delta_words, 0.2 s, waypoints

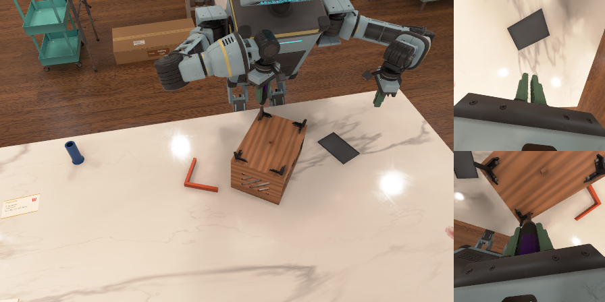R 121 799 936, 1 100 0, -69 0 -72, 29. L 550 843 948, 0 100 0, 6 0 100, 7. Base. Camera 1082, -1 76 65, 100 1 0

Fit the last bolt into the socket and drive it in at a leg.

R down 4 tipaway 0 close 29 L right 0 open 1 B500500500
